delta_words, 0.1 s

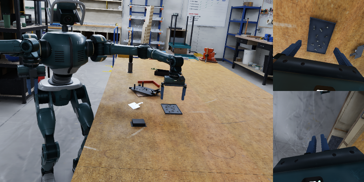R -454 368 1078, 0 100 0, 85 0 52, 16. L 233 440 1329, 0 100 0, -100 0 -6, 110. Base. Camera 511, 2 30 95, 100 -6 0

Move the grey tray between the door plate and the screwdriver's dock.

L down 20 near 5 ccw 1 B500500500
